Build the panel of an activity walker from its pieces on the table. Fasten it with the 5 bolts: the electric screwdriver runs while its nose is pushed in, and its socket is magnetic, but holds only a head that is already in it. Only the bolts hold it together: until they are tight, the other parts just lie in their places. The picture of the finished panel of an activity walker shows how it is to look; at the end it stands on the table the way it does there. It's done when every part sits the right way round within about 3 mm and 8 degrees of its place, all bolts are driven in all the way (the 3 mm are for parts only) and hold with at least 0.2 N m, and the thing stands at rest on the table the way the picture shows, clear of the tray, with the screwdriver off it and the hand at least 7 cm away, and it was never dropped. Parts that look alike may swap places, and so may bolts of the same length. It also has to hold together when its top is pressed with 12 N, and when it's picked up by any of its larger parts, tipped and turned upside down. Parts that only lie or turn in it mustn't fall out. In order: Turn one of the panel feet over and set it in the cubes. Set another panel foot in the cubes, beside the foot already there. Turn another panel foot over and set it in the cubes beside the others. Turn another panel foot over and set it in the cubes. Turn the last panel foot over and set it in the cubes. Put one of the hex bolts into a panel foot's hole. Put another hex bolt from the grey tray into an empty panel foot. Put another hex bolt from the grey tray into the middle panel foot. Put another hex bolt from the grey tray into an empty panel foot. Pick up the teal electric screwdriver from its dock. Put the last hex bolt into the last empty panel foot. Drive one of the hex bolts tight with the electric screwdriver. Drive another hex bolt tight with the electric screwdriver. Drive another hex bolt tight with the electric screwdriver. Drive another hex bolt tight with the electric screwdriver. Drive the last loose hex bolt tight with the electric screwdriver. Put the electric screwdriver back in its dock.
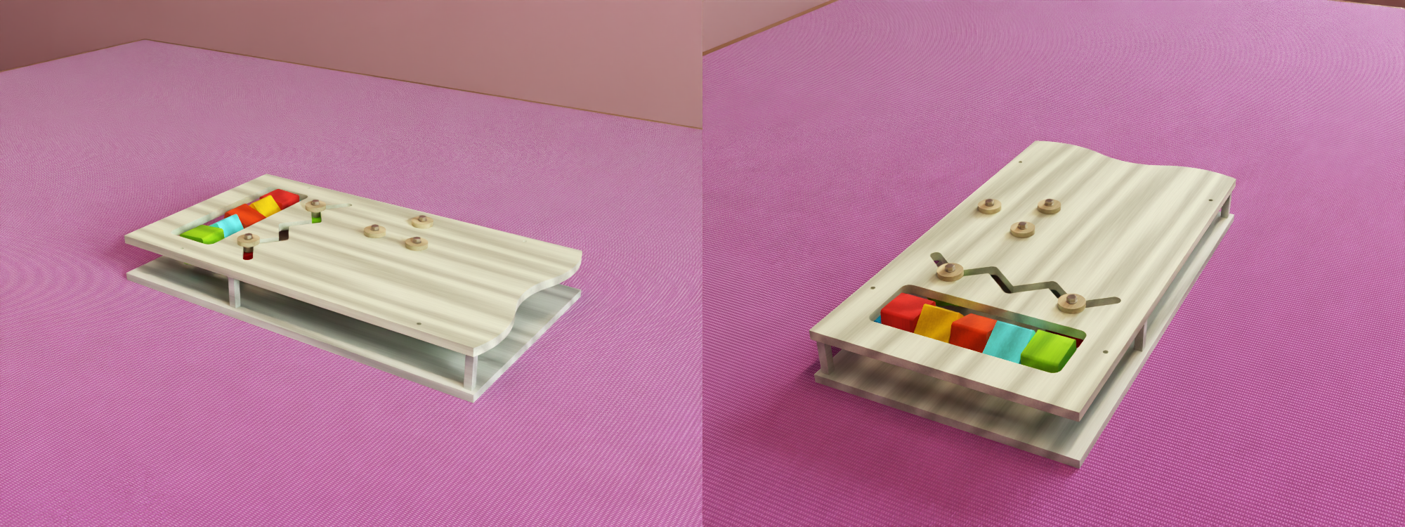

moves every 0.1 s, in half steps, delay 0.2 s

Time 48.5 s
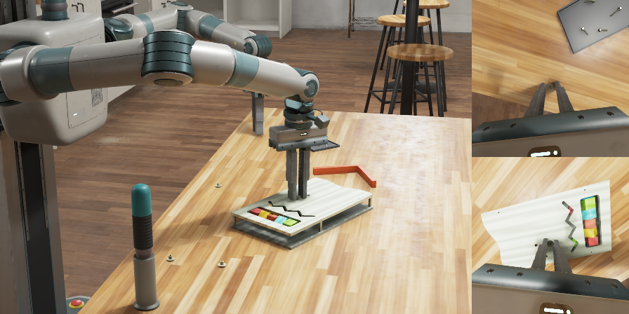C519 R531669678500600500409500458016e462576633 L511678839501600500521500402026e446596893

hold
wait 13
R498502500
R498506500500498500500
R498510500500494500500
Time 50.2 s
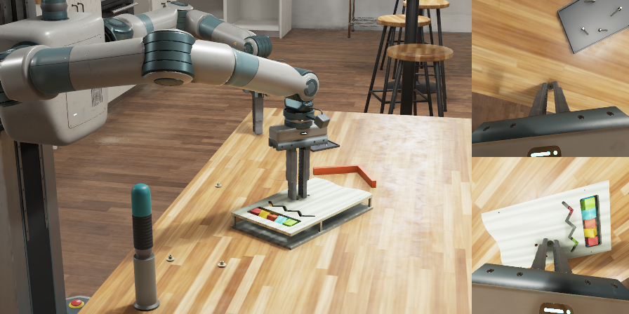C519 R531669678500600500409500458016e462576634 L511678839500600500521500402016e446596893

R498512500500488500500
R498510500500484498500
R500508500500484498500
R498504500502488500500
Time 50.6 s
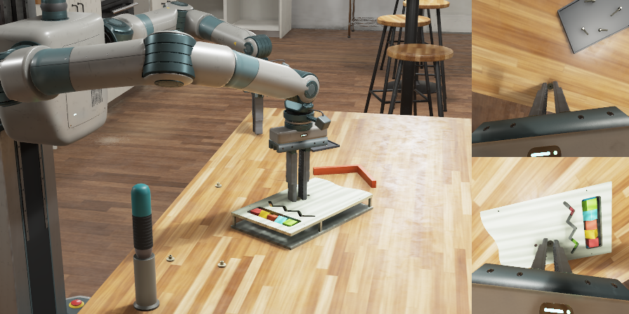C519 R531670678500600499411500454016e463577634 L511678839500600500521500402016e446596893

R498500500
R498498500
R498498500500498500515
R498498500500498498510
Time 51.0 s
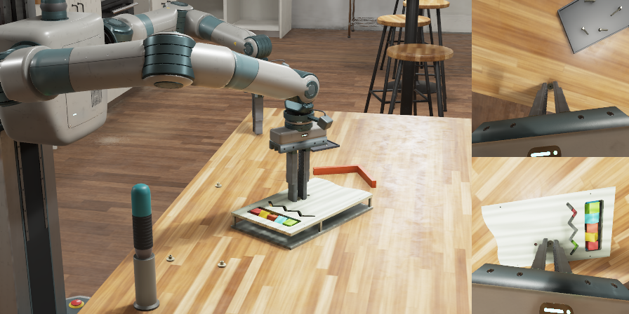C519 R531670678500600500414500449016e463577634 L511678839500600500521500402016e446596893

R498494498 L498494500
R496474497 L496472497
R491448492500502500500 L497446495
R471428474 L499412485498498500500
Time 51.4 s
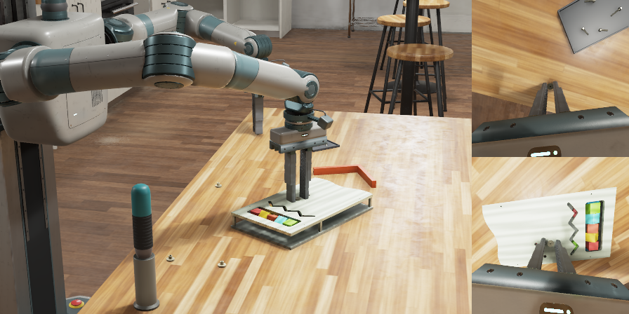C519 R531670678500600500415500448026e463577633 L511678839500600500521500402016e446596893

R444422452e455440448 L500392471
R420436431500504500500 L504388448496500499500
R404454421500504500503 L506402422496500499500
R397474416 L509428398494500501500
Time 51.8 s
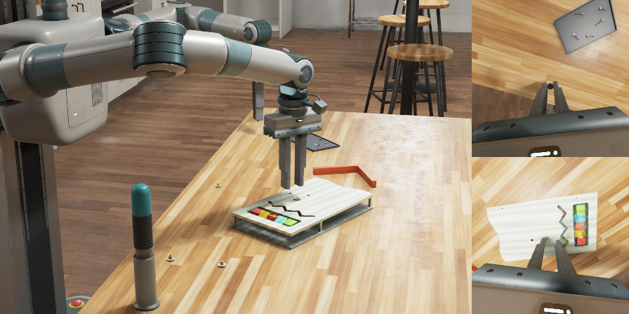C519 R526659674500600500414500449026e459571629 L512664837501600499522499402016e446595893

R397486414502504502495 L510452380494500501500
R397494414502506502500e416484411 L512472370494502501500
R395498413 L515486364494502499500
R393500413500506502500 L515494364492500498500
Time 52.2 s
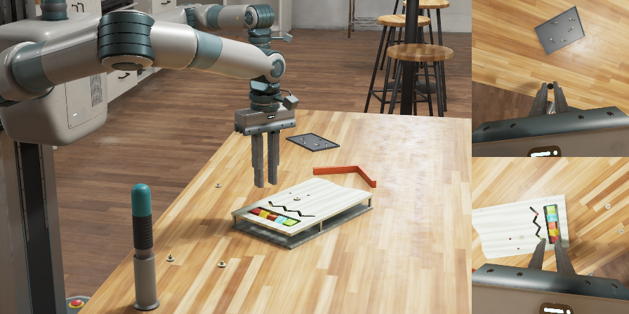C519 R510654660501600500413501451024e445564613 L513652820501600496522496402016e456596889

R395502413 L513498364492500498500e596510432
R395500413500504502500 L513498366492500498500
R395500413500504502500 L515498366493500496500
R393500413500506502500 L515500368493500496500
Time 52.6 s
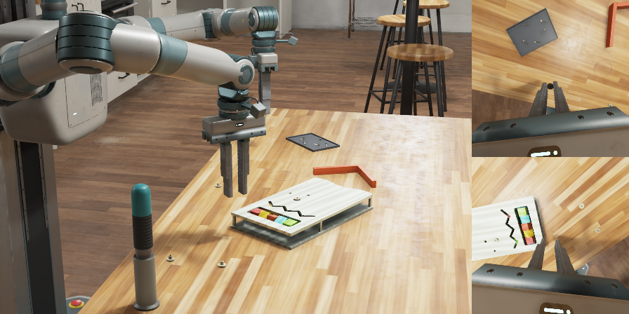C519 R493655646501600500412501453024e429562599 L516651798501600492521492403016e473599878

R396504411500506502500 L513498368493500496500e583510413
R397516412 L513496368492500498500
R405530415500504502500e388550447 L513496366492500498500
R417558428500504502500 L515496366492500498500e574508399
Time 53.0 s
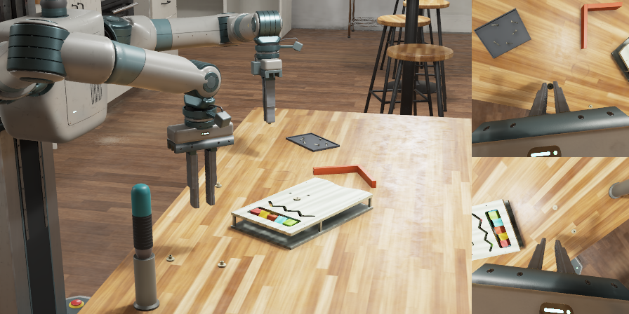C519 R476655632500600500410500456024e411563586 L518651776503599489521488403016e487601864

R432578443 L515498368492500498500
R456580465 L516496369493500496500
R477570483 L515498366492500498500
R493546496 L515502364493500496500
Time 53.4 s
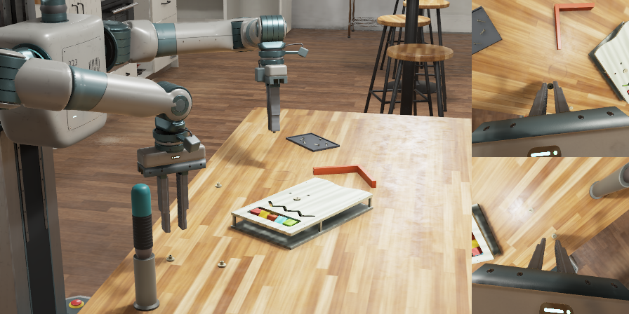C519 R463665620500600500409500458024e393573579 L521651754503599485521485403016e500602848

L516502362492500498500
L513500364491500496500
L511498365491500496500
L511498367491500496500
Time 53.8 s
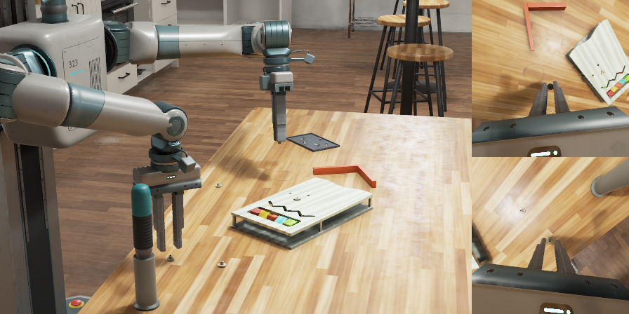C519 R461672619500600500409499458024e392578577 L524652731503598481521481404016e509603829

L511502367492500498500
L512510370492500498500
L513522374493500496500
L512544388
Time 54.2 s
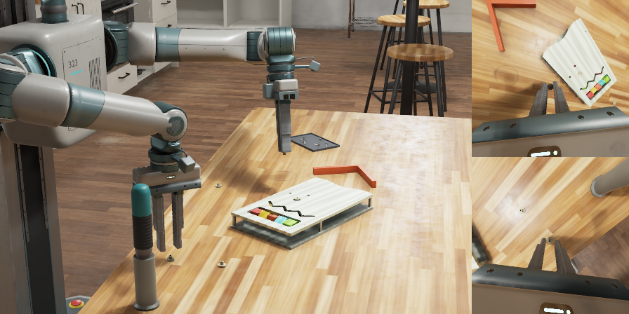C519 R461672619500600500409500458024e392578577 L525652709504597477521477405016e513604809

L509564408495500497500
L504572442
L502564472
L501542494
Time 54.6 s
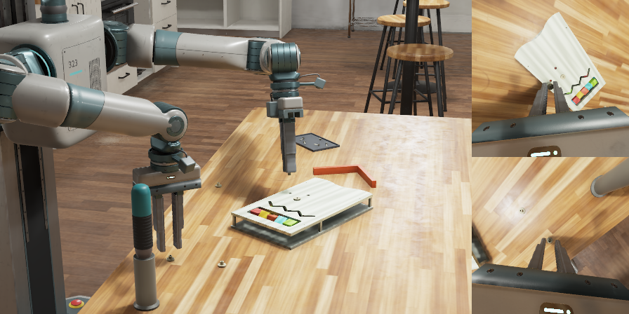C519 R461673618500600500409500458024e392578577 L527659690505597475520474406016e515607792

L500520502
hold
hold
hold
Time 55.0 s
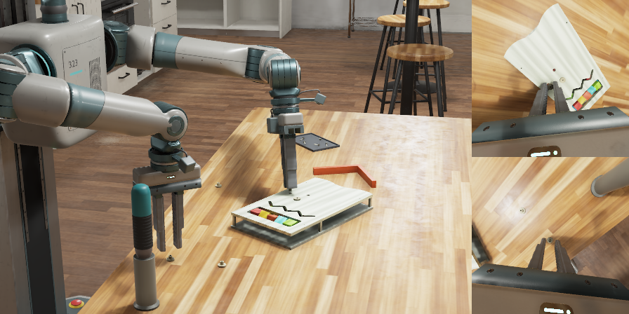C519 R461672619500600500409500458024e392578577 L528667688506596474520473406016e514612790

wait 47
R498502502 L500500502
R498510502500502500500 L502504502500500502500
R497522504500502500490e507522497 L502508502
R499530504 L502508502
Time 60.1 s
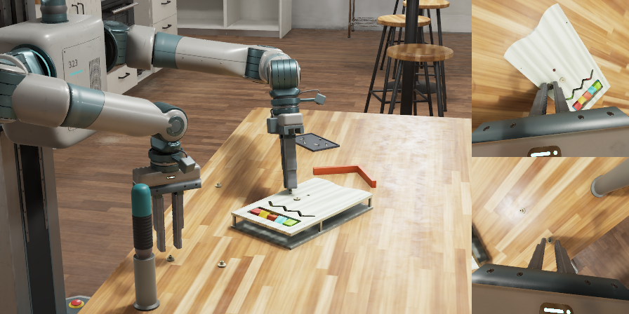C519 R461673618500600500409500458024e392578577 L528667688506596474520473406016e514612790

R499530504 L499506504
R500522502 L497504505
R500514502 L496504507
L496504507
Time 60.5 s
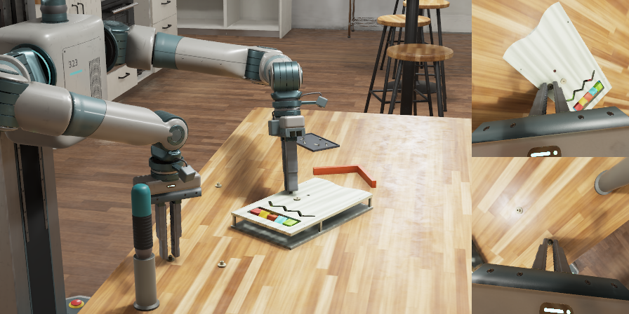C519 R461678619499600500409499459014e393581577 L528668688505596474520473406016e514613790

L496504507
L499504506504498501500
L499504504512500502500
L500502502524500505500
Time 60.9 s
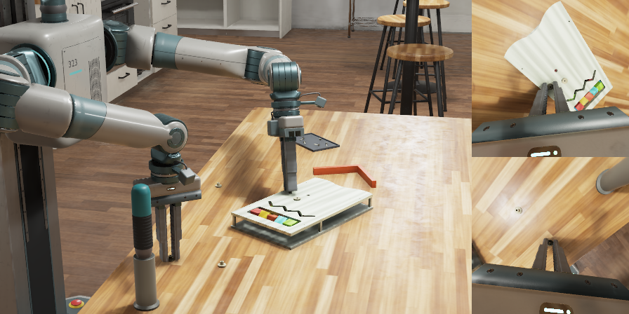C519 R461679619500600500409500459014e393582577 L528669689505596474520473406016e514614790

L500502500533500509500
L500502498539500510500
L500502498535500507500
hold
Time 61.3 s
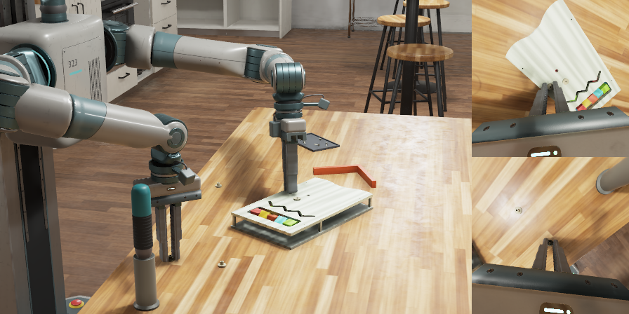C519 R461679619500600500409500459014e393582577 L528669689502599487521487403016e514611783

hold
hold
R500502502500500500486 L500496500500500500500
hold
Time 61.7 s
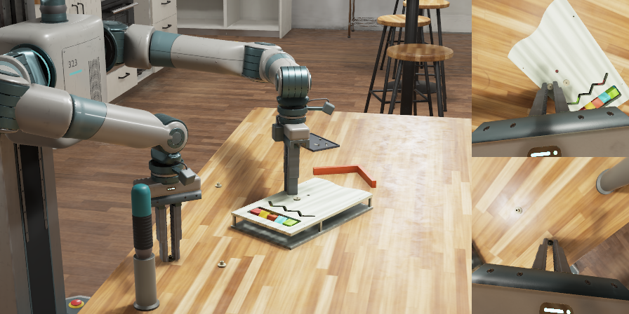C519 R461679619500600500409500459014e394582577 L528670689499600500521500402016e513607772

hold
hold
hold
hold
